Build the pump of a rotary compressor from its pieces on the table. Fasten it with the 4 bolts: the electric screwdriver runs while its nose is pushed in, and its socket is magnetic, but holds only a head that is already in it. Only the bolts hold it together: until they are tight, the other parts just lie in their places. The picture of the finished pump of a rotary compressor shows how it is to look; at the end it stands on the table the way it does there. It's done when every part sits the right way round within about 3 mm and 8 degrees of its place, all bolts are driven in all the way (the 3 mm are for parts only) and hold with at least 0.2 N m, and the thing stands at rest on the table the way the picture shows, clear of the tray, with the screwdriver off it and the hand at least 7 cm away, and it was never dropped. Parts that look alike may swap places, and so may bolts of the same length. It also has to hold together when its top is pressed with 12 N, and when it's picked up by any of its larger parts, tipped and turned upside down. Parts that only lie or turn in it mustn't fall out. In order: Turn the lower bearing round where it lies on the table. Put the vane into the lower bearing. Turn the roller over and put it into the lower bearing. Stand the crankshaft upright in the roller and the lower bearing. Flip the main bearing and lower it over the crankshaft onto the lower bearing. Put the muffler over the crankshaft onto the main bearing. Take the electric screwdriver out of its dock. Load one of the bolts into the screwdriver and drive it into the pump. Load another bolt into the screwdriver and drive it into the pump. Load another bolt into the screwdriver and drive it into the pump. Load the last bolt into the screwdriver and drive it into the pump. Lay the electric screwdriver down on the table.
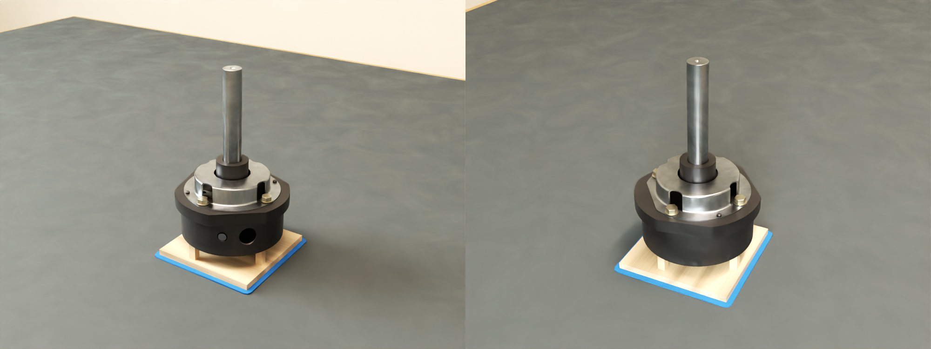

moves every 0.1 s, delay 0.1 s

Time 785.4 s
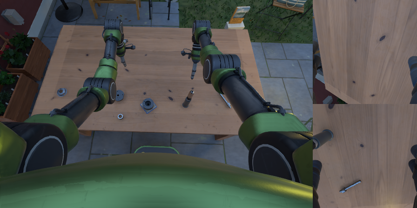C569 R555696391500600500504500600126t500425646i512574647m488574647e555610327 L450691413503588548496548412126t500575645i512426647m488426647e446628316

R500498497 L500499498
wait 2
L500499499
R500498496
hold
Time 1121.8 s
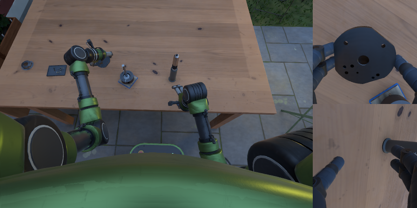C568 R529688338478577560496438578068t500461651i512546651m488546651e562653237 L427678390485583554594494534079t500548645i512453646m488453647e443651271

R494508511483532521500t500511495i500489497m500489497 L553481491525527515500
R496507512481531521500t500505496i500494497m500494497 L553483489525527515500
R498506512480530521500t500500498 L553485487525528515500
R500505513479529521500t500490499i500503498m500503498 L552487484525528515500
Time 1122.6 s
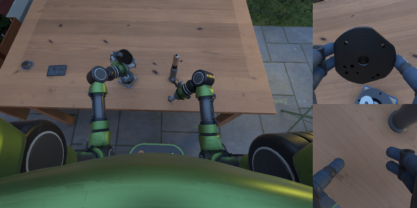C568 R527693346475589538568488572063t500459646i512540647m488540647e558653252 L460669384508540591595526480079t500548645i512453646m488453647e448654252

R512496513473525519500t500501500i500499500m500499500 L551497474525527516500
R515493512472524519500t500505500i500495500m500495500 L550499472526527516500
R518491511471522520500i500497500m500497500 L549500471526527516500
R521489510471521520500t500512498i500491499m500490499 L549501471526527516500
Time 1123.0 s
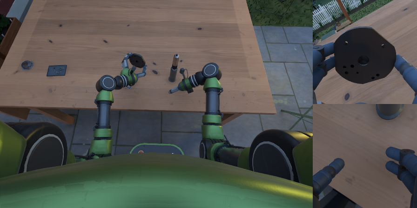C568 R530692350463591518585525547060t500461646i512538647m488538647e559653262 L477668376531517593578551464079t500549645i512453646m488453647e448653244

R523488509470520520500t500523494i500482497m500482496 L549501472526527516500
R525486507470519520500t500522493i500481496m500481496 L549502472526527515500
R526484506469518520500t500525491i500478494m500478494 L549503473525527515500
R526482505469517521500t500490504i500505502m500505502 L548502474526527515500
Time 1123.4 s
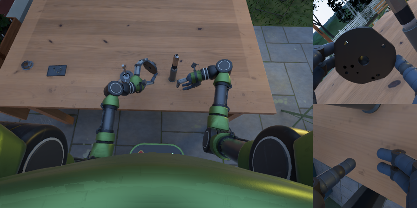C568 R537688353444583498582555512023t500482641i512522644m488522644e564651272 L494669367557499582555575463079t500549645i512453646m488453647e447653242

R526481504468517521500t500484507m500511504 L547503476526527516500m500526497
R525481503468516521500m500513504 L546503478526527516500
R523481502468515521500 L546503480526527515500i500526497
R520482501469514522500 L545503482525526515500
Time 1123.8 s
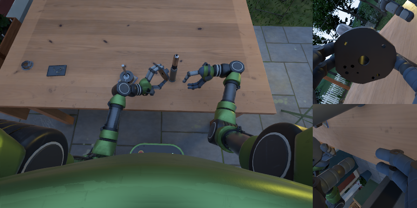C568 R547681355422560481563571468036t500473645i512526646m488526646e570648280 L513670358583490555526594478079t500549645i512453646m488453647e447653247

R517483499468514522500 L544503485525525514500m500525497
R514485499469514522500 L539504488523523513500
R511486498469513522500 L533502491520520511500
R508489498472511521500 L524502494515515508500
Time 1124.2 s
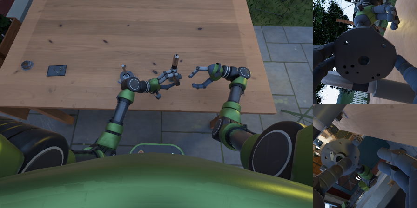C568 R552675355409534478540567437038t500472646i512527646m488527646e573647280 L526671354595493530508600498079t500549645i512453646m488453647e449653254

R506491499476510518500 L517500496510511506500
R504493499481508514500 L509500498506506504500t500467495
R503495499487505510500 L504499498503503502500
R501497499492503506500 L501499499
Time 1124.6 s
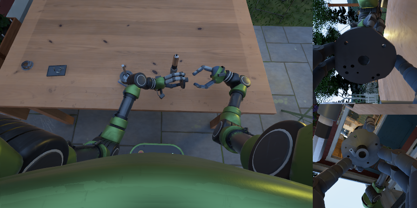C568 R554672355402508483519550416038t500472646i512527646m488527646e573648277 L534672352599498515501599512079t500549645i512453646m488453647e451653260

hold
Lt500466495
hold
hold
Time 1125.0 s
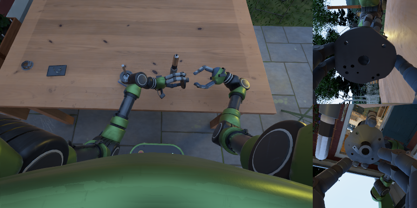C568 R555671355401501485514545412038t500472646i512527646m488527646e573648276 L534672352599498514500599512079t500549645i512453646m488453647e451653260

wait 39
R495499498
R490499498
R482500497500500501500
R475500496
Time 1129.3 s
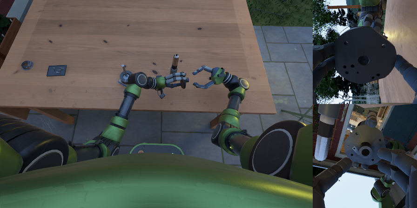C568 R553671355401501485514545412038t500472646i512527646m488527646e572649275 L534672352599498514500599512079t500549645i512453646m488453647e451653260

R472500495
R474499495
R480500496
R487499497
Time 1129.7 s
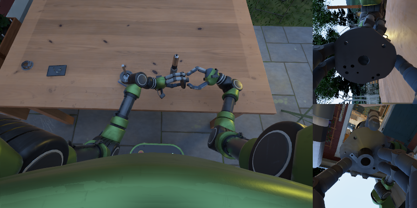C568 R544671353401501485514545412038t500472646i512527646m488527646e568650271 L534672352599498514500599512079t500549645i512453646m488453647e451653260

R493500498
hold
hold
hold
hold
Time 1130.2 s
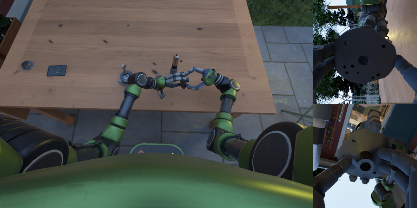C568 R542672353401500485513545412038t500472645i512527646m488527646e567651270 L534672352599498514500599512079t500549645i512453646m488453647e451653260

hold
Rt500501499
R499498499t500507498i500496499m500496499
Rt500512496i500492498m500492498
Rt500517495i500487497m500487497
R499498499t500518494i500486496m500486496
Rt500515495i500488497m500488497 L499498499
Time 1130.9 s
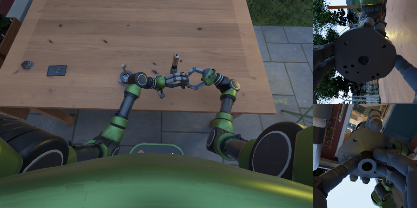C568 R542671353401501485513545412018t500484642i512518644m488518644e567651270 L534672352599498514500599512079t500549645i512453646m488453647e451653260

Rt500511497i500491499m500490498
Rt500512496i500491498m500489497
Rt500513495i500490497
Rt500514494
Rt500516494i500488496m500487496
hold
hold
Rt500516493
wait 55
Rm500486495
hold
Lt500468496i500524497m500524497
Lt500470496i500523497m500522497
Lt500476498i500517498m500517498
Lt500482499i500513499m500513499
L500499499t500491500i500506500m500506500
Lt500499500i500500501m500500501
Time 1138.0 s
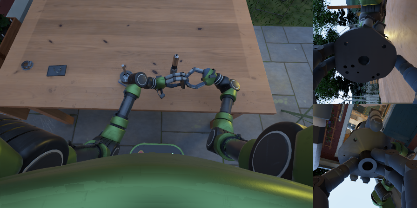C568 R542671353401501485513545412016t500484643i512517645m488517645e567651270 L534672352599498514500599512080t500550645i512453646m488453646e451653260

Lt500501500i500498500m500498500
Lt500501500i500497500m500497500
R499499499 Li500498500
hold
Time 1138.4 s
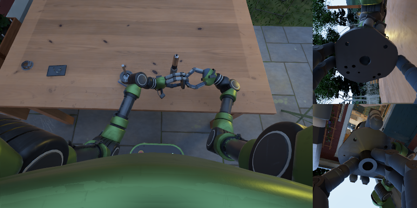C568 R542671353401501485513545412016t500484643i512517645m488518645e567651270 L534672352599498514500599512084t500553645i512452646m488452647e451653260

L498500499t500502500i500496500m500496500
R501499499 L497500499t500500501i500499500m500499500
R503498500 L494500498t500504501i500495500m500495500
R506498500501499499500 L490500497t500501501i500499500m500499500
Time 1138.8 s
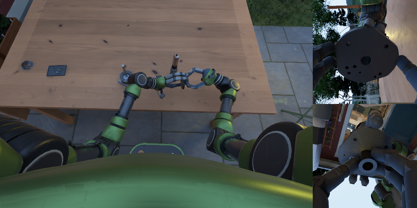C568 R542671353401501485514545412016t500484643i512517645m488518645e567651270 L534672352599498514500599512089t500555645i512449646m488449647e451653260

R508494502503497497500 L484500494500499500500t500503500i500496500m500496500
R510490503506495494500 L478501491500498500500t500501500
R507483504510491490500 L470502485499496500500t500500499
R502475505515486486500 L464503479499495500500t500499500
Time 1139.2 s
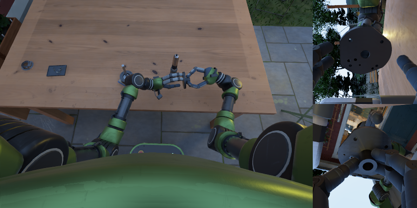C568 R544670354402504483517547414016t500484643i512517645m488518646e568650273 L529673351599498515500599512095t500557646i512446647m488445647e450653257

R492469505518482482500 L460503473499493500500
R481463505521479478500 L459502468499492500500
R468461503523477477500 L462501468498492500500
R457460502524477476500 L467500470498492500500
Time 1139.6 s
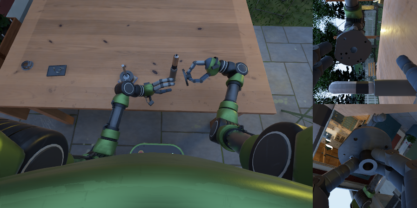C568 R542661356411532466546558433016t500485643i512518645m488518646e569647282 L515674342597499523498599510095t500557646i512445647m488445647e446653239

R448464501524477477500 L475499477499494500500
R442469501524477478500 L482499483500496500500
R437476503524478479500 L489499490500497499500
R435483507524479480500
